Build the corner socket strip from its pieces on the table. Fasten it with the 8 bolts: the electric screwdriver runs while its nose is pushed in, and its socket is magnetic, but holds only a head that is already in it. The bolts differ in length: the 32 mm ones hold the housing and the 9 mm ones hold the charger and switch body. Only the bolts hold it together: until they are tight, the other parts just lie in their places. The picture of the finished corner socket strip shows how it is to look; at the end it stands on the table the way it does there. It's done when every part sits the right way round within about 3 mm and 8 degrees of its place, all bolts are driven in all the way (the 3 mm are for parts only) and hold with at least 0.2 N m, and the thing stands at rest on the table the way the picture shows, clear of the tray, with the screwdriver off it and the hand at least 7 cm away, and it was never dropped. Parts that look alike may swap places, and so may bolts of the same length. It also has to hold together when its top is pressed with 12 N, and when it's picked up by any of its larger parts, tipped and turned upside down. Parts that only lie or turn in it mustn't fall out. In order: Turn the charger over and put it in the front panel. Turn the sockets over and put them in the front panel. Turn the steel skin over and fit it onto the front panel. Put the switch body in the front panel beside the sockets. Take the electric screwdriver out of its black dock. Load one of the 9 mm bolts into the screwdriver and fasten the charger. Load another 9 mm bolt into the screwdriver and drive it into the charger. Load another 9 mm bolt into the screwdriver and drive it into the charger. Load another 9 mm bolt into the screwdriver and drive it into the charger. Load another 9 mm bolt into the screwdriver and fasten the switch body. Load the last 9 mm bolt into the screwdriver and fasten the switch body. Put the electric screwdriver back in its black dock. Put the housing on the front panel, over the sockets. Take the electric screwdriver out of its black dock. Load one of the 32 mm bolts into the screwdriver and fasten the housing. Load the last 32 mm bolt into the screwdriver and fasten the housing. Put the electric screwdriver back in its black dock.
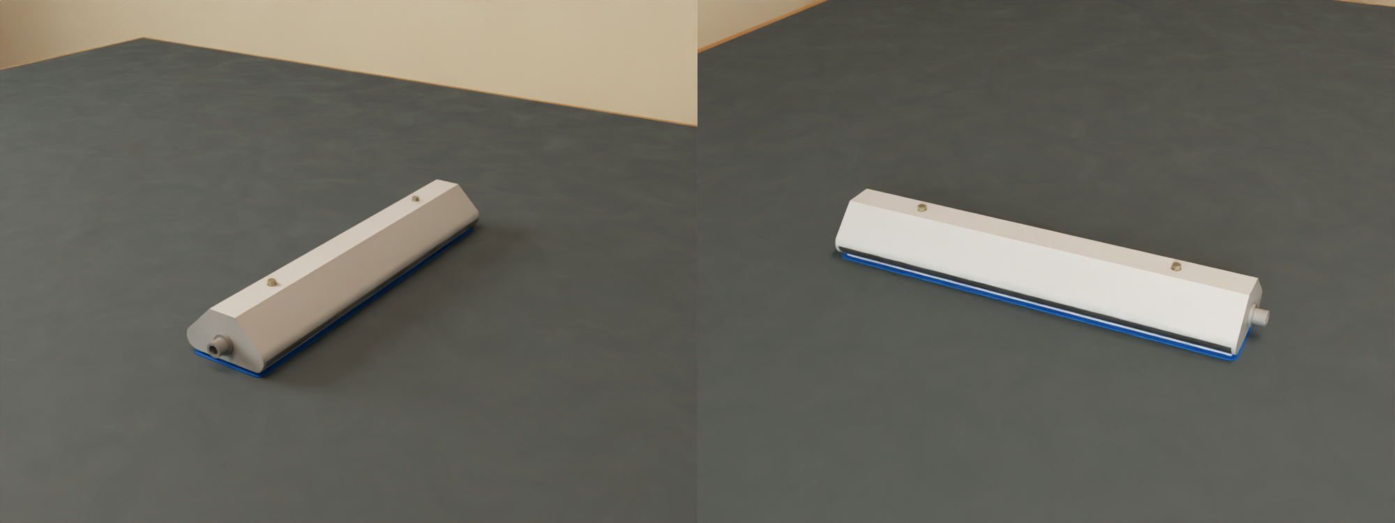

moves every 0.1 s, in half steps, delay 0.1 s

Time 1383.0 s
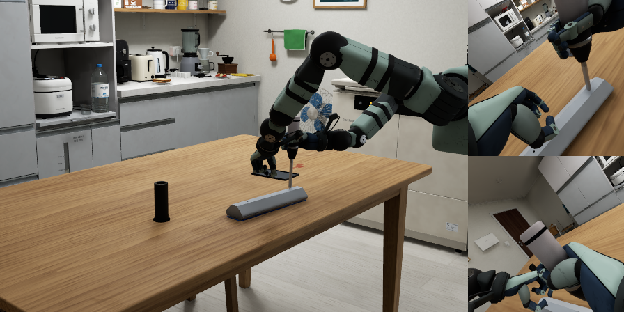C513 R540589693443500418418499557000t513540601i518543603m504536600r490539599e640556744 L527613680526595518557500418003t514472590i515450592m506463562r492466555e559516613

hold
hold
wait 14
R503500499
R503504499
R504506500
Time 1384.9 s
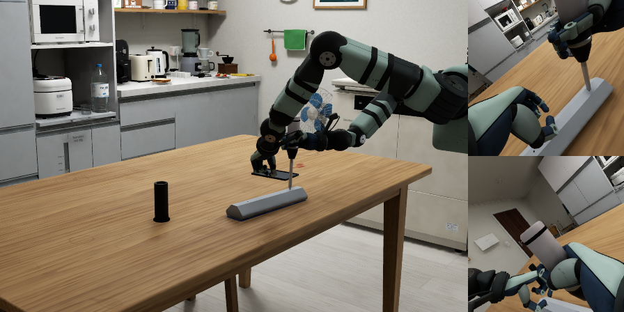C513 R540589693443501418418499557000t513540601i518543603m504536600r490539599e638553743 L527613680526595518557500418003t514472590i515450592m506463562r492466555e559516613

hold
R504506500
hold
R503506499
R503506499
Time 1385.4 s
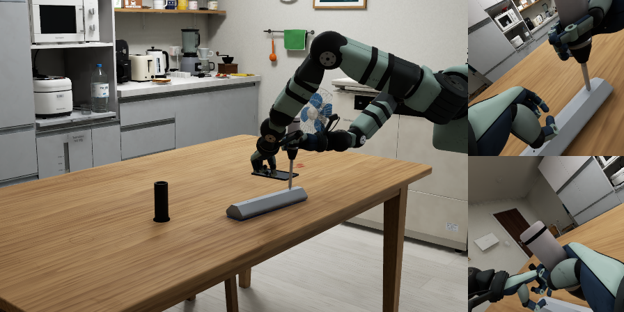C513 R540589693443501418418499557000t513540601i518543603m504536600r490539599e638554743 L527613680526595518557500418003t514472590i515450592m506463562r492466555e559516613

hold
R504506500
hold
R504508500
hold
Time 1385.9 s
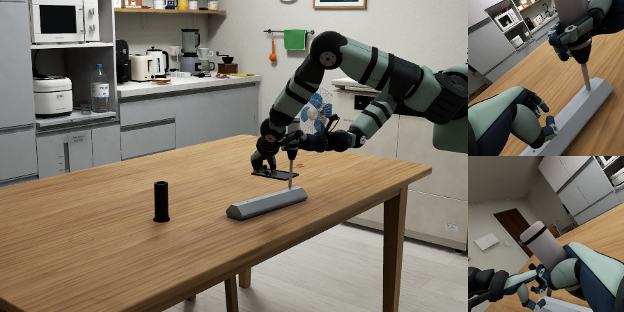C513 R540590693443501418418499557000t513540601i518543603m504536600r490539599e638554742 L527613680526595518557500418003t514472590i515450592m506463562r492466555e559516613

hold
hold
hold
hold
R503508499
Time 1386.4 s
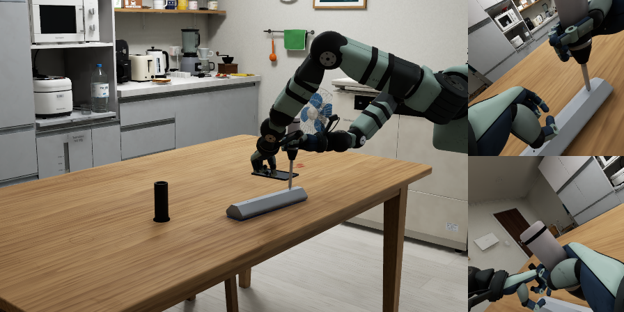C513 R540590693443501418418499557000t513540601i518543603m504536600r490539599e638554742 L527613680526595518557500418003t514472590i515450592m506463562r492466555e559516613

hold
hold
R504506500
hold
hold
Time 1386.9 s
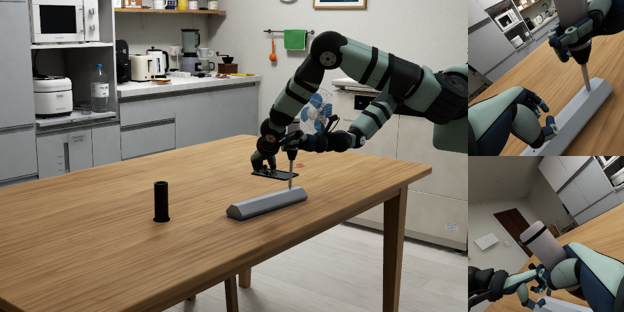C513 R540590693443501418418499557000t513540601i518543603m504536600r490539599e638554742 L527613680526595518557500418003t514472590i515450592m506463562r492466555e559516613

R504508500
Rr500497498
hold
Rr500498499
Rr501500500
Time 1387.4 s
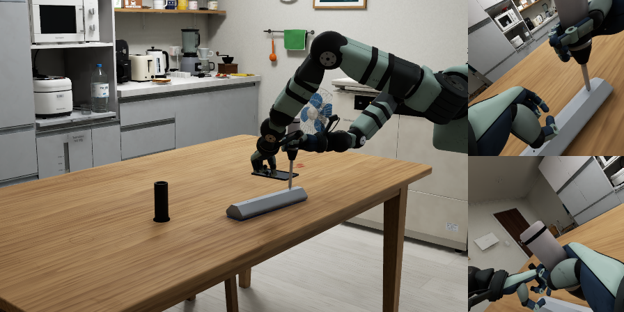C513 R540590693443501418418498557000t513540601i518543603m504536600r490538599e638554742 L527613680526595518557500418003t514472590i515450592m506463562r492466555e559516613

hold
hold
Rr500498499
hold
hold
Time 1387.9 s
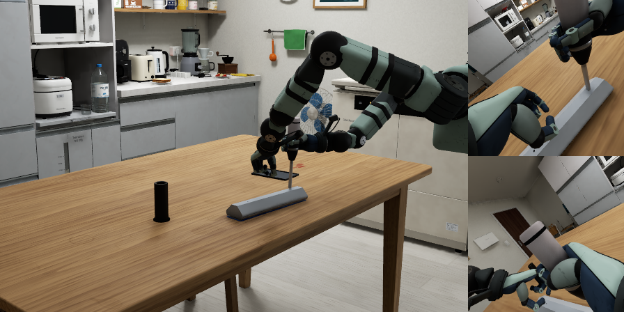C513 R540590693443501418418499557000t513540601i518543603m504536600r491540599e638554742 L527613680526595518557500418003t514472590i515450592m506463562r492466555e559516613

hold
Rt505529480i498481490r500501501
R498508495
Rr500499500
Rt504525483i498478488r501497499
